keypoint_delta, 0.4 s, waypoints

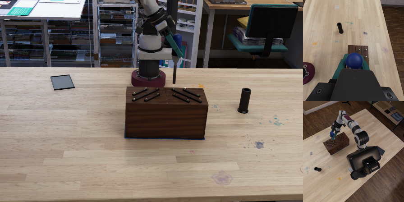R 125 492 1295, 57 82 -1, -1 0 -100, 35. Camera 808, 2 48 88, 100 -4 0

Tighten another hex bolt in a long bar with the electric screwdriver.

R500507500499500490499500510
